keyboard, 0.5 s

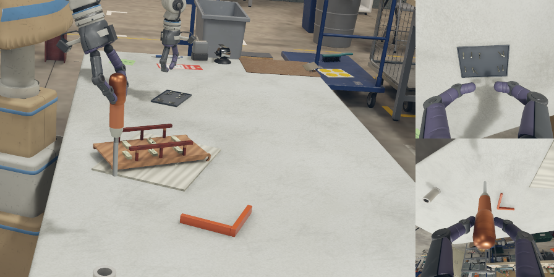R -143 427 1314, 40 91 -13, 31 0 95, 29, tips 0 -24 145, 0 22 146. L -75 641 2270, 0 100 0, -32 0 -95, 30, tips 0 23 130, 0 -23 131. Base. Camera 739, 3 36 93, 100 -9 0

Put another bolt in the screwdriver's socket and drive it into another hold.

R> x15 L> d21 f28 w2 e7 x18 thumb 0 -7 0 index 0 10 0
